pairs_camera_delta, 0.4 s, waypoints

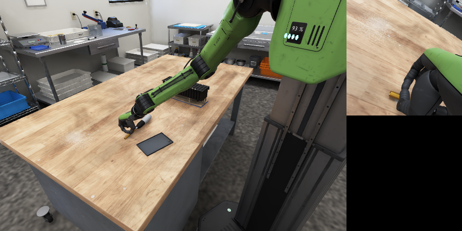R -227 85 937, -10 86 50, -81 -36 46, 0, tips 18 38 106, 20 51 108, 7 44 65, -10 42 58. Base. Camera 606, 0 -84 -54

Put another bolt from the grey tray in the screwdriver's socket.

position x=+0 y=+4 z=+3 rotation rx=-0.1 ry=+0.5 rz=+0.2 thumb thumb_x=+0 thumb_y=+3 thumb_z=-1 index index_x=+0 index_y=-3 index_z=-2 middle middle_x=+0 middle_y=+0 middle_z=+0 ring ring_x=+0 ring_y=+0 ring_z=+0 | base forward=+0 left=+0 turn_left=+0.0
